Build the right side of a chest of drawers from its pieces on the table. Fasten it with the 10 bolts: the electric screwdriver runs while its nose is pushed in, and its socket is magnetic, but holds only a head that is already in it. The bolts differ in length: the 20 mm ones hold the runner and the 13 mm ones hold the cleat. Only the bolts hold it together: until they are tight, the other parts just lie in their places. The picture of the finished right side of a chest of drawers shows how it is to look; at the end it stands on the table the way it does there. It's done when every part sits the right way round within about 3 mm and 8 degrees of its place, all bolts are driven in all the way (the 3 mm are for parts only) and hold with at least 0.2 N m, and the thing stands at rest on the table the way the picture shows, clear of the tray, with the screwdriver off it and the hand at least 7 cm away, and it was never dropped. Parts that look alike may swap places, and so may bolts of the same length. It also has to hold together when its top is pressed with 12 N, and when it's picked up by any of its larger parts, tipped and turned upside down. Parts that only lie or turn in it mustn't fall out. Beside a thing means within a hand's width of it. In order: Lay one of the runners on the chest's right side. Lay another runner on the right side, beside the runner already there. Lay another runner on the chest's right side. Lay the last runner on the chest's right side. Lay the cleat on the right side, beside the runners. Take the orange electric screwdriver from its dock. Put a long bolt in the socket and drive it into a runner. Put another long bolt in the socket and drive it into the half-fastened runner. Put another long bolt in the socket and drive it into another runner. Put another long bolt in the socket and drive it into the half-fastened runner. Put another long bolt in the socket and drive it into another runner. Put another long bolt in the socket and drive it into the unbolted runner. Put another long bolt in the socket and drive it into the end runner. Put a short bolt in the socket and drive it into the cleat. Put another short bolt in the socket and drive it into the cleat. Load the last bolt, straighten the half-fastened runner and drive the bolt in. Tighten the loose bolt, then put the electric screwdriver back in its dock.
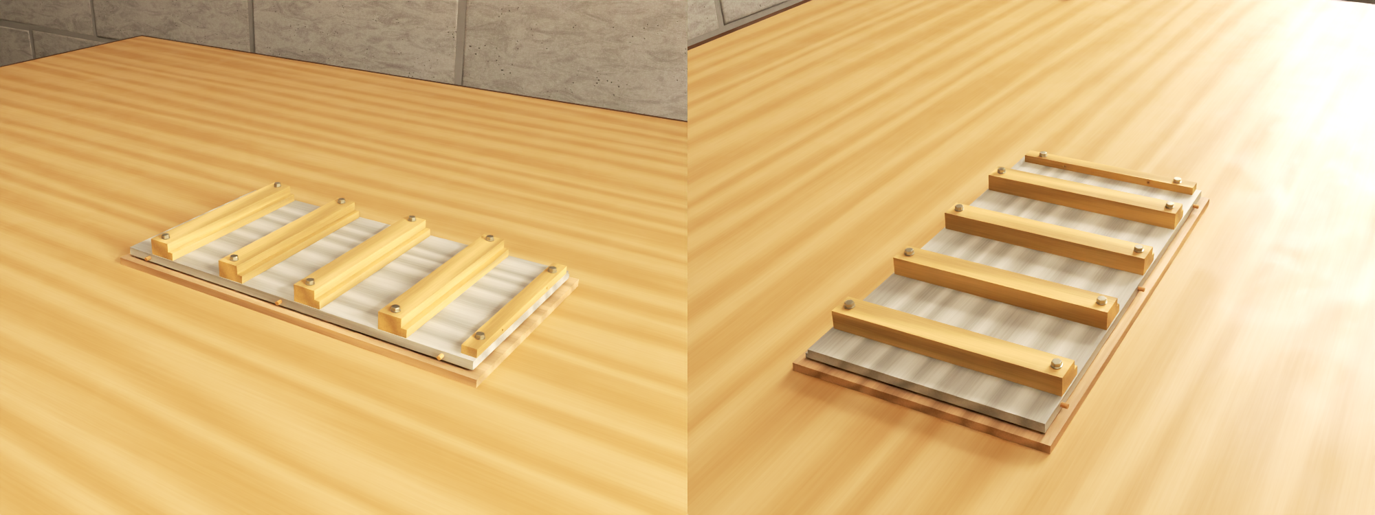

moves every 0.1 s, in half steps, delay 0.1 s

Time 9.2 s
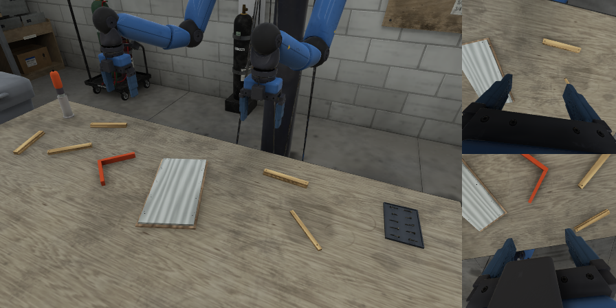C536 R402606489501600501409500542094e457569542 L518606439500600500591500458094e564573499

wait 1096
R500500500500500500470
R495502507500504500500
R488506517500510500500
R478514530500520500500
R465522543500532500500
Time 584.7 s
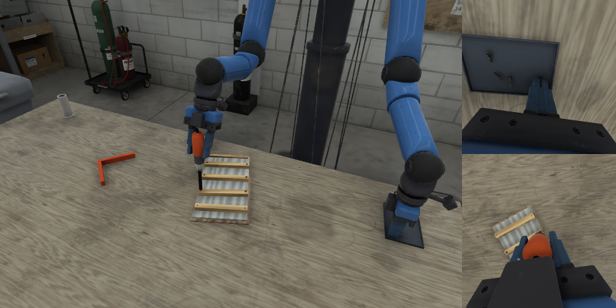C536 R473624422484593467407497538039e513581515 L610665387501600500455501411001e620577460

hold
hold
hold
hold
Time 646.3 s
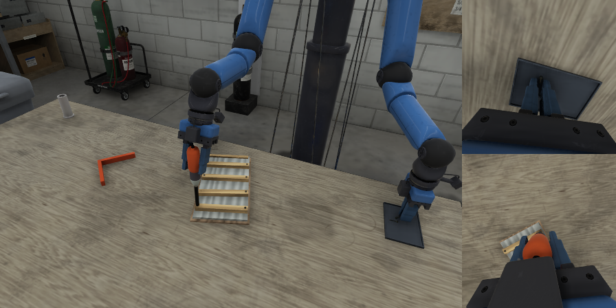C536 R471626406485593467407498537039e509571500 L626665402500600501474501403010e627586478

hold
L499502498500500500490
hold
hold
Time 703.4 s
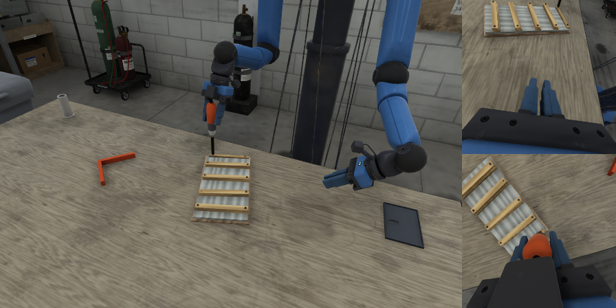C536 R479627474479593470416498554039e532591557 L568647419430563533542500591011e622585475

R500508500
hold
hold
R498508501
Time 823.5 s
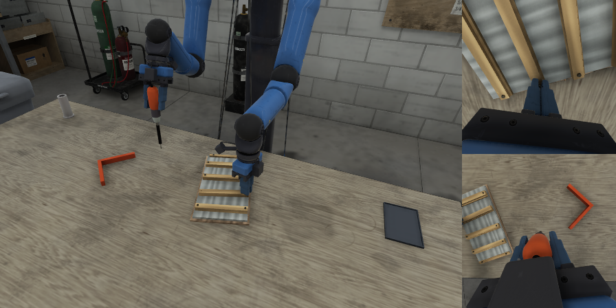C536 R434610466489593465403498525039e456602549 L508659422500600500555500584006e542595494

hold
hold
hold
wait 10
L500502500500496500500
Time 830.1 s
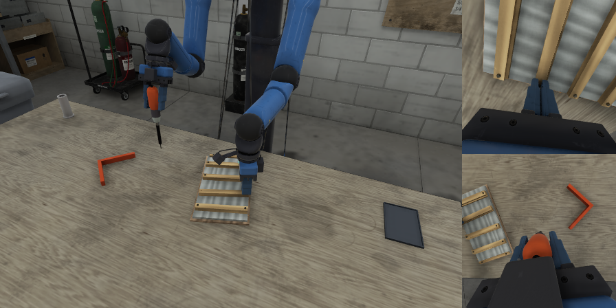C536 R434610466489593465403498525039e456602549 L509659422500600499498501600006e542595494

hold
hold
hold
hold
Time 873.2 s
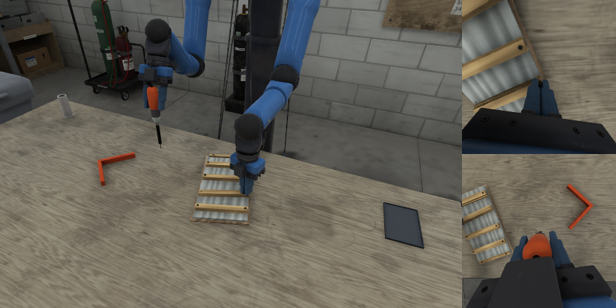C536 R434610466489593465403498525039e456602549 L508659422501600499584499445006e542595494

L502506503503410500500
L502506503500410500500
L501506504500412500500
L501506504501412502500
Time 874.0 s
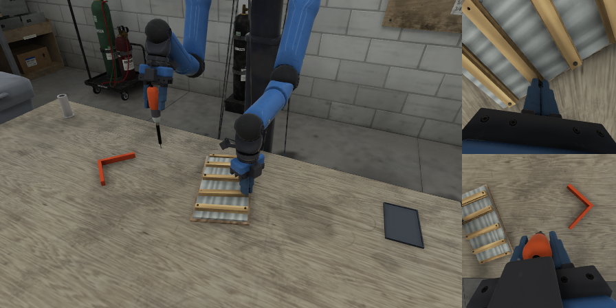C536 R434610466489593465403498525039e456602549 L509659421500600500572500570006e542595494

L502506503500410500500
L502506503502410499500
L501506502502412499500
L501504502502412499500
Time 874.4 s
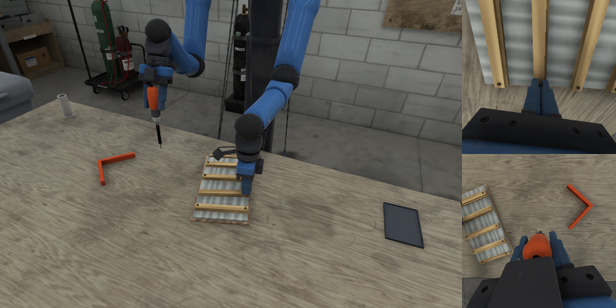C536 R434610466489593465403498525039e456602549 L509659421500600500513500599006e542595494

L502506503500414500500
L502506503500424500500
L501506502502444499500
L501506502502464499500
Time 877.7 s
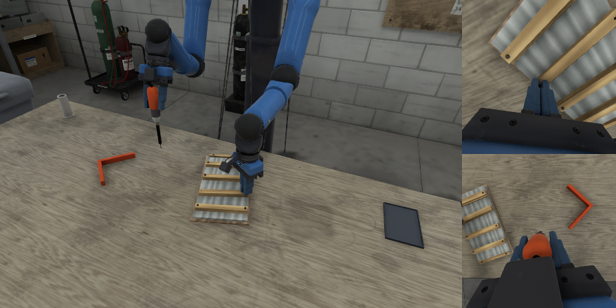C536 R434610466489593465403498525039e456602549 L509659422501600500447501585006e542595494

hold
hold
hold
hold
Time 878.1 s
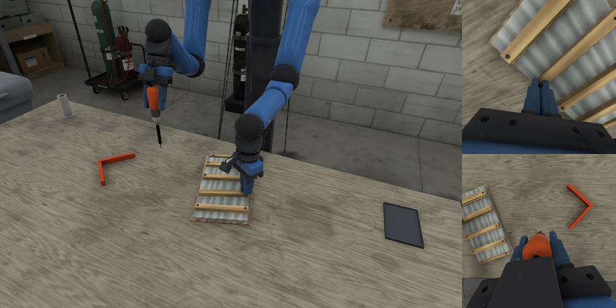C536 R434610466489593465403498525039e456602549 L509659422501600500447501585006e542595494

hold
hold
hold
hold
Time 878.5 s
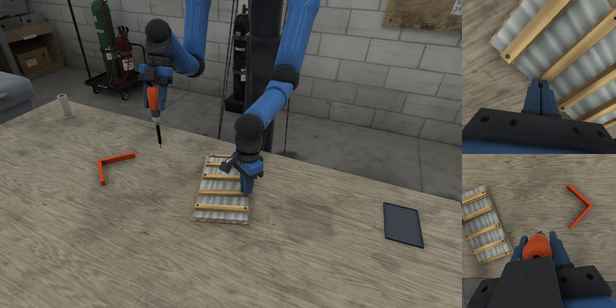C536 R434610466489593465403498525039e456602549 L509659422501600500447501585006e542595494

hold
hold
hold
hold
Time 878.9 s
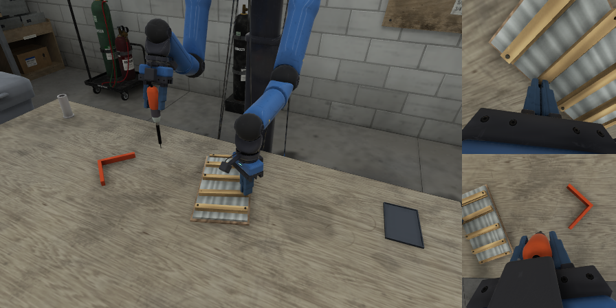C536 R434610466489593465403498525039e456602549 L509659422501600500447501585006e542595494

hold
hold
hold
hold
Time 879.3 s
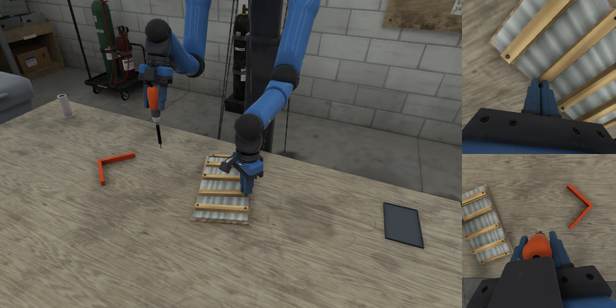C536 R434610466489593465403498525039e456602549 L509659422501600500447501585006e542595494

hold
hold
hold
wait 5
L501504502502498499515
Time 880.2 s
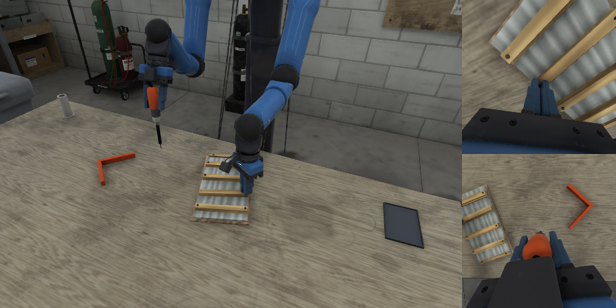C536 R434610466489593465403498525039e456602549 L509659422501600500447501585006e542595494

L501504502502498499508
hold
hold
L501506504500498500500
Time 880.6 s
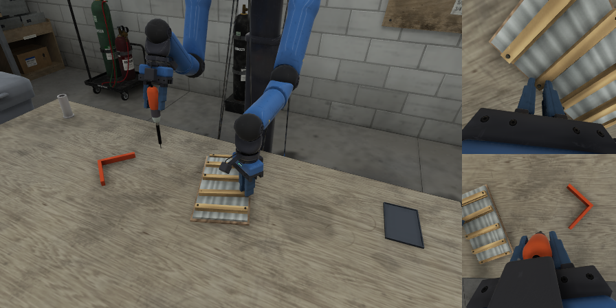C536 R434610466489593465403498525039e456602549 L509659421501600500447501585021e542595494

hold
hold
L502502499
L502500499
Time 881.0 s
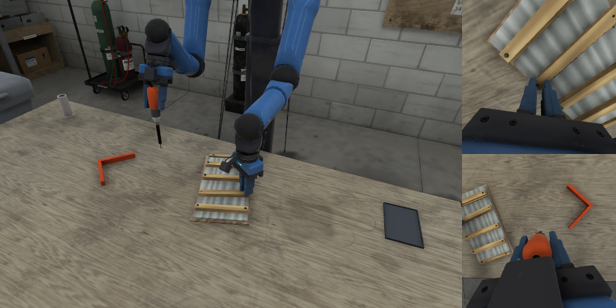C536 R434609466489593465403498525039e456602549 L509659422501600500447500585014e542595494

L499490498500500500500
L496478498500504500500
L482468499500512500500
L463466501500524500528
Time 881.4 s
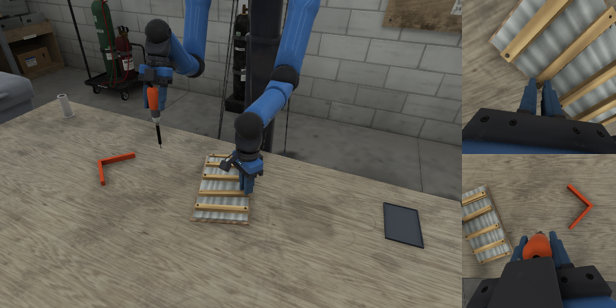C536 R434610466489593465403498525039e456602549 L508657422501600500448500585014e542595494

L441474503500538500500
L422482505500550500500
L421488506498552501500
L427490504498546501500
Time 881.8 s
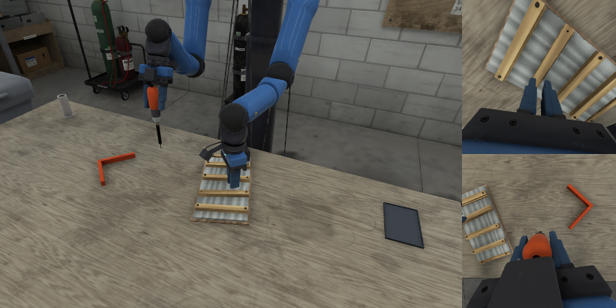C536 R434610466489593465403498525039e456602549 L496652422501600500473500596018e536592491

L444492503500536500500
L464494503500524500500
L481498502498512501500
hold
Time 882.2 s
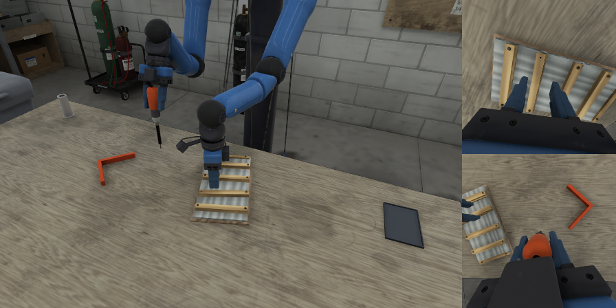C536 R434610466489593465403498525039e456602549 L483650423501600500502500600042e528587489

hold
hold
hold
hold
hold
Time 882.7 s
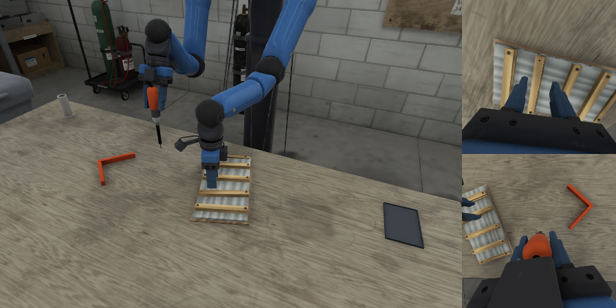C536 R434610466489593465403498525039e456602549 L482650423500600499503501600042e528587489

hold
hold
hold
hold
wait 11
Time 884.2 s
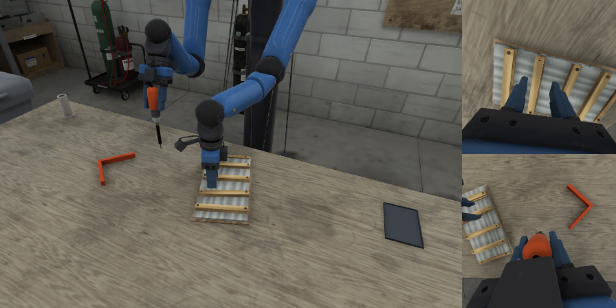C536 R434610466489593465403498525039e456602549 L482650423500600499503501600042e528587489

hold
hold
hold
hold
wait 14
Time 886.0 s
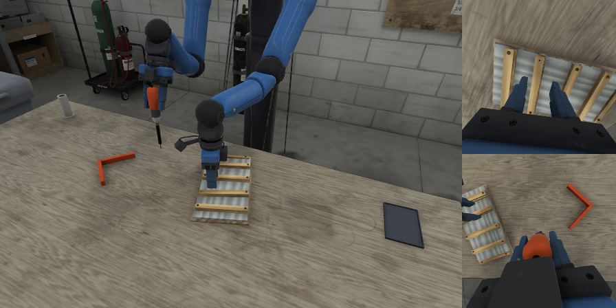C536 R434610466489593465403498525039e456602549 L482650423500600499503501600042e528587489

hold
hold
hold
hold
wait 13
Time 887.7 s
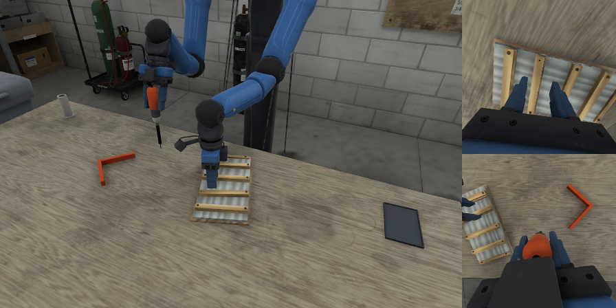C536 R434610466489593465403498525039e456602549 L482650423500600499503501600042e528587489

hold
hold
hold
hold
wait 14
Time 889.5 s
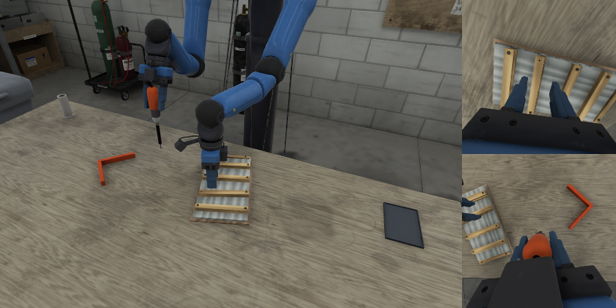C536 R434610466489593465403498525039e456602549 L482650423500600499503501600042e528587489

L498506501
L496514501
L492524499500498500500
L489530499
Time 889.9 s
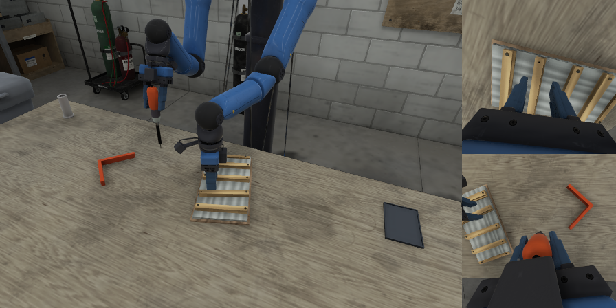C536 R434610466489593465403498525039e456602549 L482653423500600499503501600042e528586489

L490532497500498500500
L495530497
L497524500
L498516501
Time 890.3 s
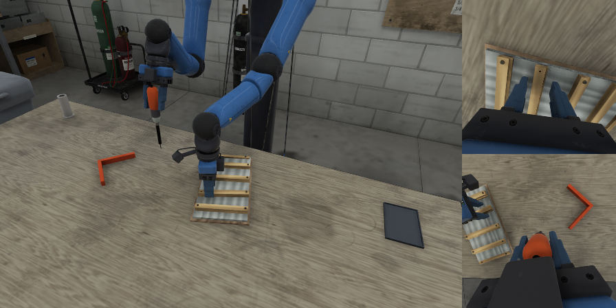C536 R434610466489593465403498525039e456602549 L480660423501600500502500600042e525583486

L500512500
L501508502
L500502500
hold
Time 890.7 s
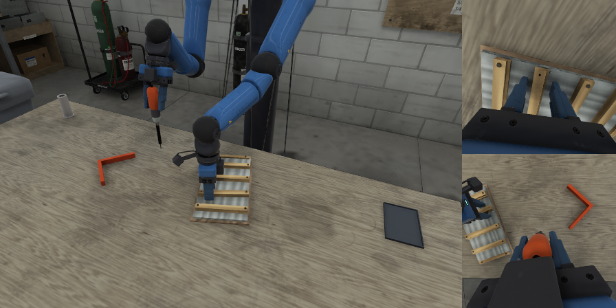C536 R434610466489593465403498525039e456602549 L480662423501600500502500600042e525582485

hold
L501498502500500500460
L501498502500500500460
L500500500500500500460
hold
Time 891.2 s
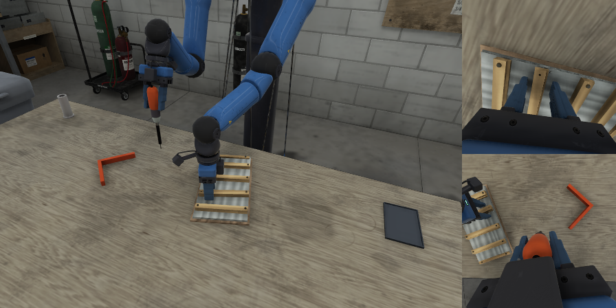C536 R434610466489593465403498525039e456602549 L480662423501600500502500600042e525582486

hold
L501498502500500500468
hold
hold
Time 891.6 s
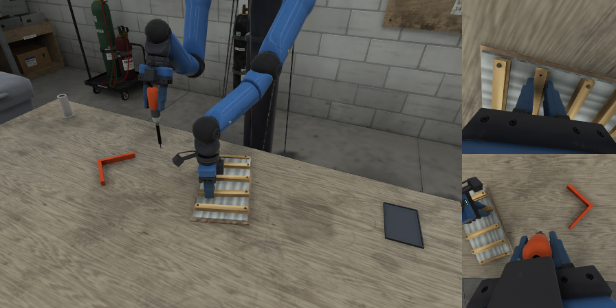C536 R434610466489593465403498525039e456602549 L480662423501600500502500600021e525582485

hold
hold
hold
hold
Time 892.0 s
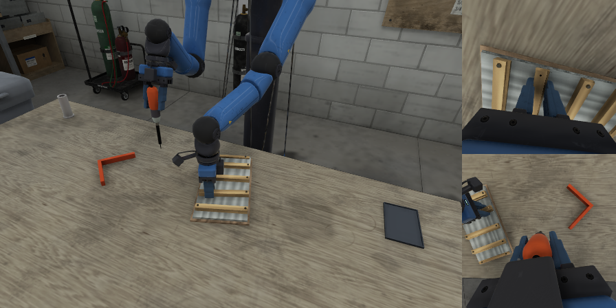C536 R434610466489593465403498525039e456602549 L480662423501600500502500600021e525582485

hold
hold
hold
hold
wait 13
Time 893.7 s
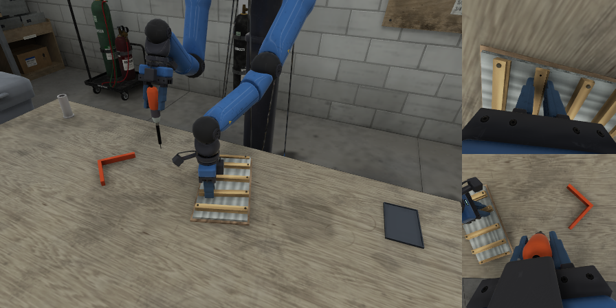C536 R434610466489593465403498525039e456602549 L480662423501600500502500600021e525582485

hold
hold
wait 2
L502498499
L502496499501500502500
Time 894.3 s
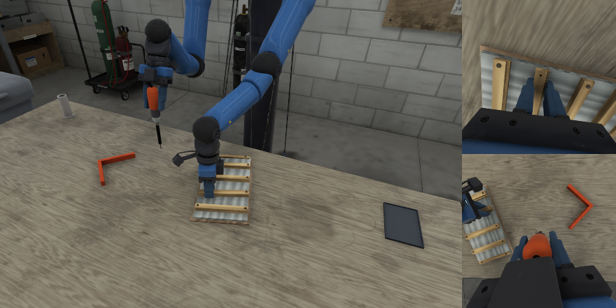C536 R434610466489593465403498525039e456602549 L480662423501600500502500600021e525582485

L501494502500500503500
L501494502500500503500
L501496502500500503500
hold
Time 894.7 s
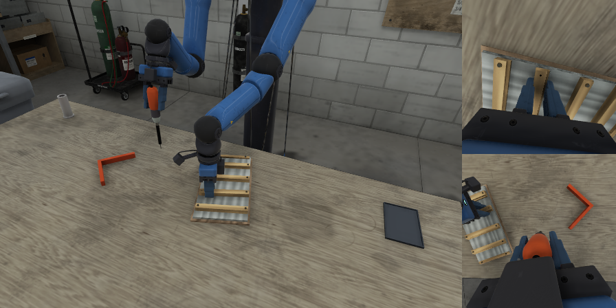C536 R434610466489593465403498525039e456602549 L480662423499600500502500600021e526583486

L501498504
L501498504500502500500
L501498507500504500500
L501498507500506500500
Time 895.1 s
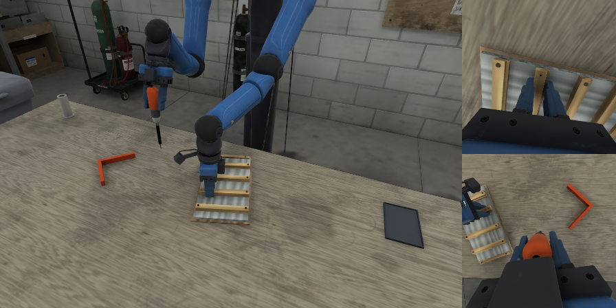C536 R434610466489593465403498525039e456602549 L480662423498600500503500600021e526584487

L501500507
L499498506500504500500
hold
hold
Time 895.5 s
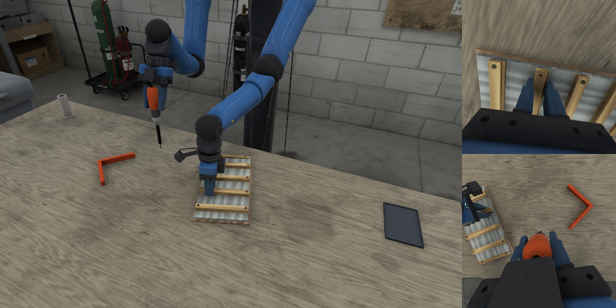C536 R434610466489593465403498525039e456602549 L480662424498600500508500600021e527585488

hold
hold
hold
hold
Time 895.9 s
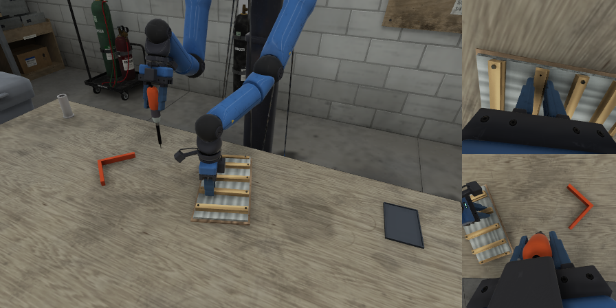C536 R434610466489593465403498525039e456602549 L480662424498600500507500600021e527585488

hold
hold
hold
hold
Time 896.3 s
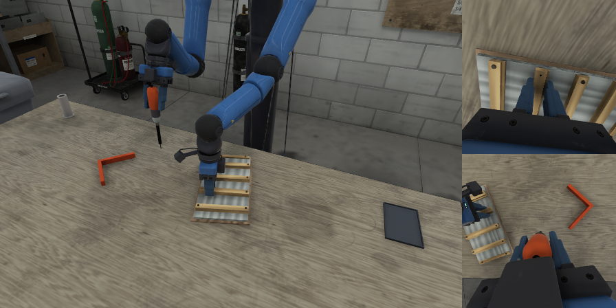C536 R434610466489593465403498525039e456602549 L480662424498600500507500600021e527585488

hold
hold
hold
hold
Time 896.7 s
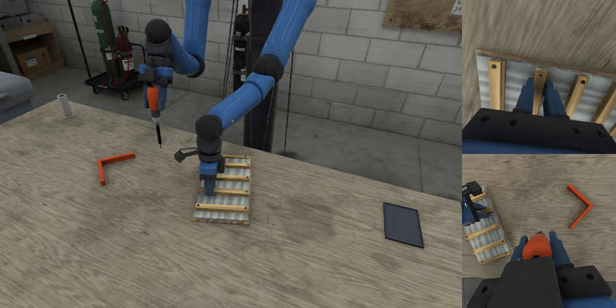C536 R434610466489593465403498525039e456602549 L480662424498600500507500600021e527585488

hold
hold
hold
hold
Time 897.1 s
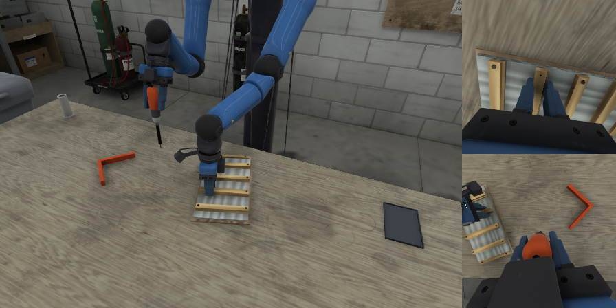C536 R434610466489593465403498525039e456602549 L480662424498600500507500600021e527585488

hold
hold
hold
hold
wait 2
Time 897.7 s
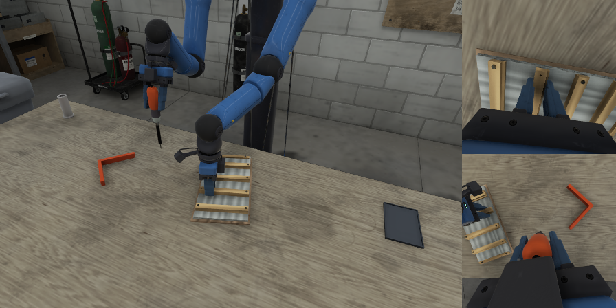C536 R434610466489593465403498525039e456602549 L480662424498600500507500600021e527585488

hold
hold
hold
hold
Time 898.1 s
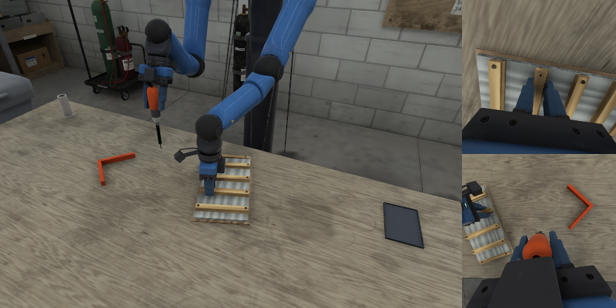C536 R434610466489593465403498525039e456602549 L480662424498600500507500600021e527585488

hold
hold
hold
hold
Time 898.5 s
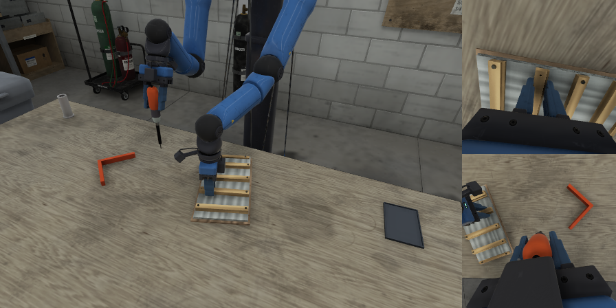C536 R434610466489593465403498525039e456602549 L480662424498600500507500600021e527585488

hold
hold
hold
hold
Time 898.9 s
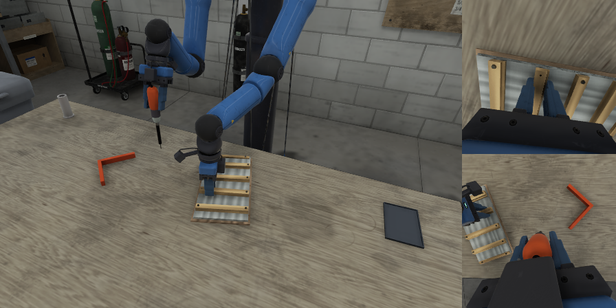C536 R434610466489593465403498525039e456602549 L480662424498600500507500600021e527585488

hold
hold
hold
hold
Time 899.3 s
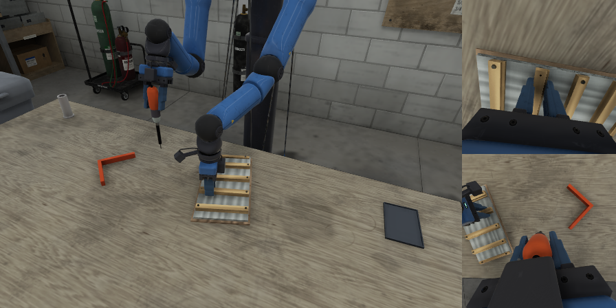C536 R434610466489593465403498525039e456602549 L480662424498600500507500600021e527585488

hold
hold
hold
hold
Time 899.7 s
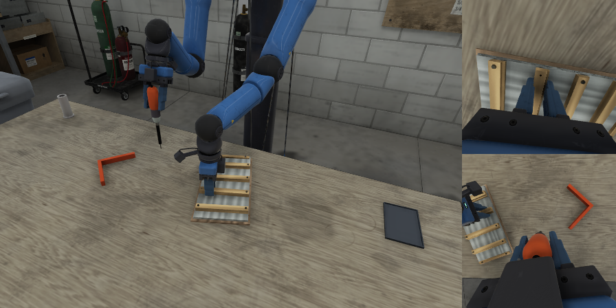C536 R434610466489593465403498525039e456602549 L480662424498600500507500600021e527585488

hold
hold
hold
hold
